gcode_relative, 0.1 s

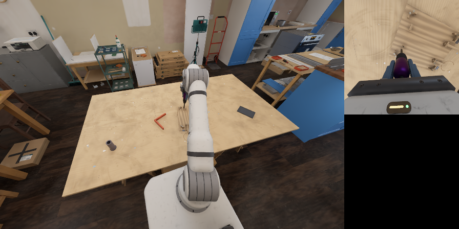R 715 -237 171, 0 0 -100, -98 -19 0, 35. Base. Head -19 48. Camera -2 125 824, 64 -21 -74, -32 -95 0

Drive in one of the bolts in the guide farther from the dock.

G91 G1 X0.0 Y0.0 Z0.0 A0.0 B0.0 C0.0 S0.3
